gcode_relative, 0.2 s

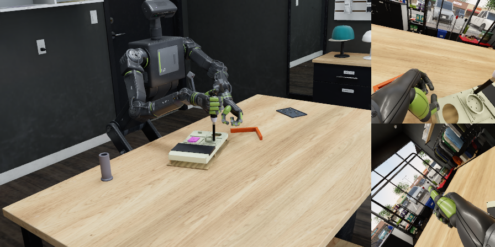R 728 -329 245, 88 48 0, 48 -88 0, 0, tips 66 95 80, 21 41 77, 5 37 74, -11 36 73, -29 45 76. L 646 -209 78, 12 -71 -70, -95 -29 13, 2, tips 18 -34 106, 19 -59 108, 7 -44 74, -10 -40 66, -21 -39 59. Base. Camera 1712 -1724 731, -62 71 -32, 76 64 -6

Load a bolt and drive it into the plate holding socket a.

T1 G91 G1 X1.2 Y-0.4 Z-0.3
T2 G91 G1 X0.0 Y0.0 Z0.0 A0.0 B0.0 C0.0 S1.9
